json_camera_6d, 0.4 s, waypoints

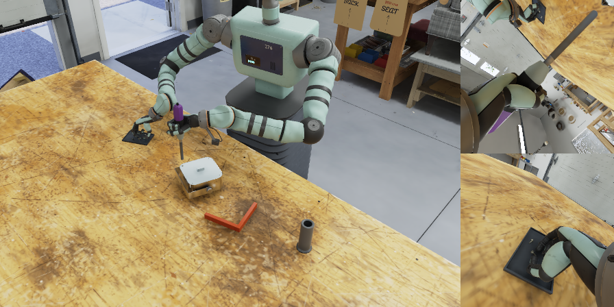R -377 -62 1757, -15 93 33, -94 -24 26, 5, tips 15 27 90, 15 52 91, 5 37 62. L -211 -74 1386, -77 44 -45, 63 42 -66, 0, tips 30 -54 86, 16 -30 60, 5 -29 60. Base. Camera 1026, 0 -79 -61
{"right": {"position": [-0.377, -0.062, 1.757], "rotation": [-0.318, 0.267, -0.910, -0.936, -0.239, 0.257], "gripper": 0.005, "thumb": [0.015, 0.027, 0.090], "index": [0.015, 0.052, 0.091], "middle": [0.005, 0.037, 0.062]}, "left": {"position": [-0.211, -0.074, 1.386], "rotation": [0.100, 0.790, 0.605, 0.626, 0.423, -0.655], "gripper": 0.000, "thumb": [0.030, -0.054, 0.086], "index": [0.016, -0.030, 0.060], "middle": [0.005, -0.029, 0.060]}, "base": [0.000, 0.000, 0.000]}

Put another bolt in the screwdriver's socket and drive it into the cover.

{"right": {"position": [-0.378, -0.059, 1.758], "rotation": [-0.319, 0.267, -0.909, -0.936, -0.240, 0.257], "gripper": 0.004, "thumb": [0.015, 0.027, 0.090], "index": [0.015, 0.052, 0.091], "middle": [0.005, 0.037, 0.062]}, "left": {"position": [-0.211, -0.075, 1.386], "rotation": [0.103, 0.788, 0.607, 0.626, 0.423, -0.655], "gripper": 0.000, "thumb": [0.028, -0.064, 0.080], "index": [0.018, -0.039, 0.043], "middle": [0.005, -0.038, 0.048]}, "base": [0.000, 0.000, 0.000]}
